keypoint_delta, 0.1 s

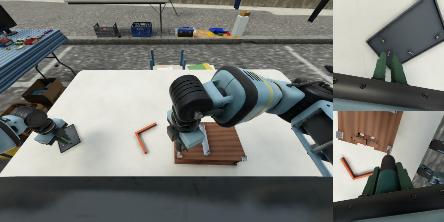R 49 377 167, 2 100 1, 46 0 -89, 33. L -514 574 260, 0 100 -1, 15 1 99, 11. Base. Camera 613, 0 78 62, 100 0 0

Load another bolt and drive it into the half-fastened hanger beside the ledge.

R500498500515500470485500528 L500500500 B500500500
